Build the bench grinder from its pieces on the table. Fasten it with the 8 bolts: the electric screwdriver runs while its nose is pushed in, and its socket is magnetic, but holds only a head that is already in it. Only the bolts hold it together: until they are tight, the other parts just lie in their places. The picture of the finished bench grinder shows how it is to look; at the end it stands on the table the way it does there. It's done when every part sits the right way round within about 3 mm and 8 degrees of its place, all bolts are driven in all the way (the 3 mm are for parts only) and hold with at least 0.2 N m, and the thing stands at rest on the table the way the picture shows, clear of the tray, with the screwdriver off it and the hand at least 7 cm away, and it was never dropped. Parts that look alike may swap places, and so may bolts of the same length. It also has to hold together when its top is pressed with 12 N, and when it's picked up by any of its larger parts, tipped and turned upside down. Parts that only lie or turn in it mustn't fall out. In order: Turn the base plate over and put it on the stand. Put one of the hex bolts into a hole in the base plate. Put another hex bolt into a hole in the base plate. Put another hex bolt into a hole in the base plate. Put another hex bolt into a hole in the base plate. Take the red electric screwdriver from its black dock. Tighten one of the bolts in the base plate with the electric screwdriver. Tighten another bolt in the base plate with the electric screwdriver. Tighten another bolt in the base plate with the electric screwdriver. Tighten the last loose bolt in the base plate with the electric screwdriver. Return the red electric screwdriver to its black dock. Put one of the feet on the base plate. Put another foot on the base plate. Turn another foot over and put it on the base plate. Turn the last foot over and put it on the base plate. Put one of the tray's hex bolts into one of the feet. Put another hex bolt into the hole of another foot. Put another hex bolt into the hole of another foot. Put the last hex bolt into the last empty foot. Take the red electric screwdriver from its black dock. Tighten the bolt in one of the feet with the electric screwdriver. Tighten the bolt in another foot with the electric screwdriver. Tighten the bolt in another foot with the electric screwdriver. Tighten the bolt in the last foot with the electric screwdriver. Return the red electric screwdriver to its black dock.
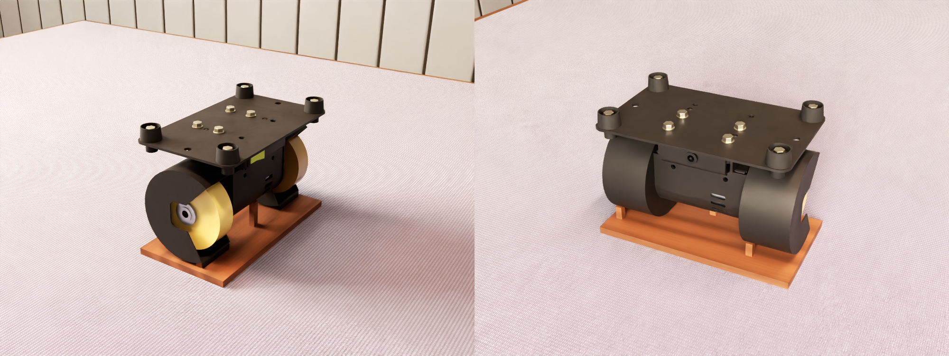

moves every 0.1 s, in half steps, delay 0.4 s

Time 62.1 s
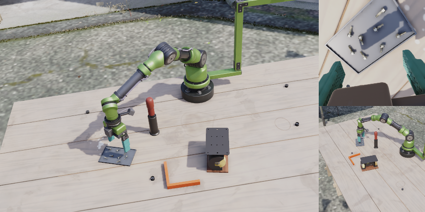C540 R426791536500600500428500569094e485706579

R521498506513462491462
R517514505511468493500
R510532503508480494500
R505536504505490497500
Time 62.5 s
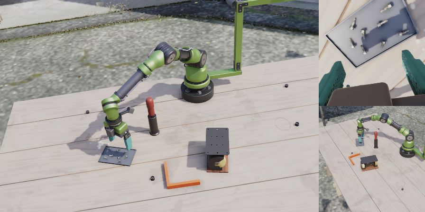C540 R428790537502600505419499558084e485705579

R501526502
R500516500
hold
hold
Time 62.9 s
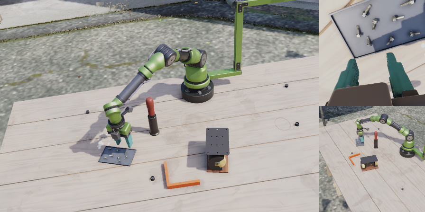C540 R432793538505599514407500537046e484708577

hold
hold
hold
hold
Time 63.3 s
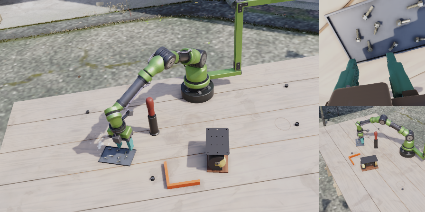C540 R432797538505599514407500536046e484710576

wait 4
R500500500500500500472
R500502500
R500506500
R502508501
R502510501
R501510498
R500510500
R500508500
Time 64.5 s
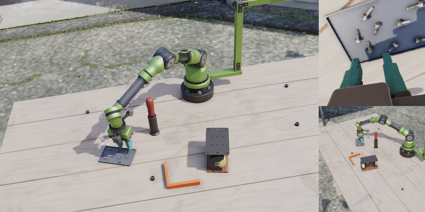C540 R432797539505599514407500536028e484710576

R500508500
R501510498
R500512500
R500510500
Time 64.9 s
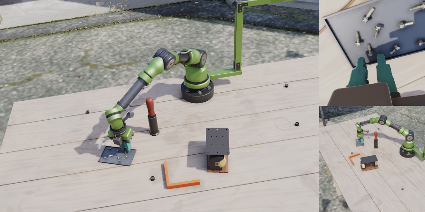C540 R432800539505599514407500536018e483710576

R500508500
R500506500
R500504500
R500504500498500499482
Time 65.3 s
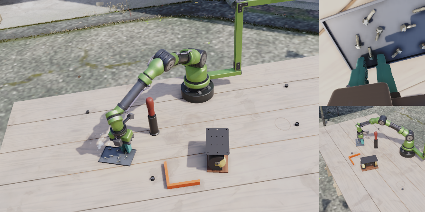C540 R432802538505599514407500536018e483712575

hold
hold
hold
R504504499501500498500
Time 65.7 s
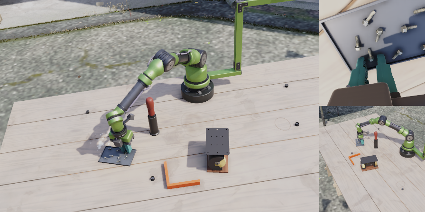C540 R432802538505599514407500536018e483712575

hold
hold
hold
hold
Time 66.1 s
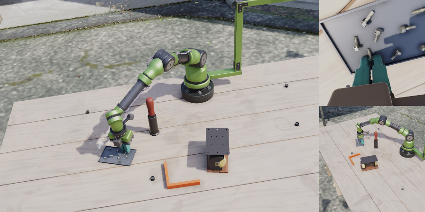C540 R432802538505599513407500536008e483712575

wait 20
R502490501
R504472501
R516452496499506496500
R534442492497516489500
R563448486494528477500
R590464479493540467500
R602474475497546461500
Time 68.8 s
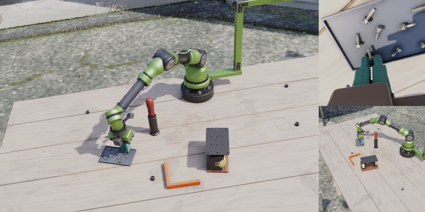C540 R432800538506599514407501536008e483710576

R604476473500546458500
R606474474501546456500
R606474474503544455500
R606474476508542454500
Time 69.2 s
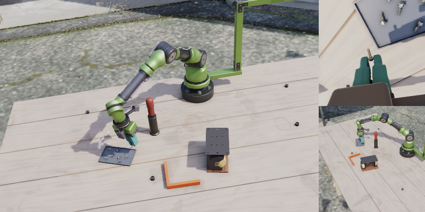C540 R445789535523597507417516554008e486704579

R603474477510540453500
R601472479513538452500
R601470477515534450500e518494495
R602468475518532449500
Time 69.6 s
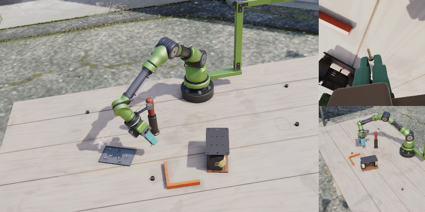C540 R468783529553584493450538578008e488700581

R600468474520530450500
R599468476520526448500
R597468477521522446500
R595468477523518446500
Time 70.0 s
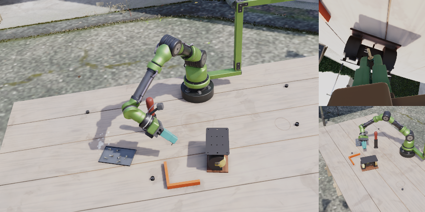C540 R491777524577561481490541591008e492698581

R592472478522516448500
R574490485517512457500
R549510490513506471500
R527520494507502485500
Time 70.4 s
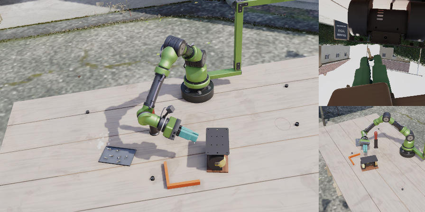C540 R513770518591531471522524595008e495699579

R511520497502502494500
R502514501
hold
hold
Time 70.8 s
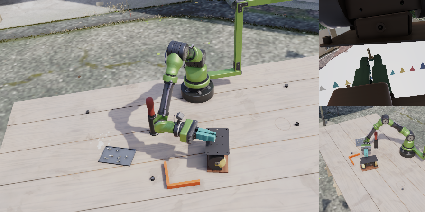C540 R529768514594505465535501594008e498703575

hold
hold
hold
hold
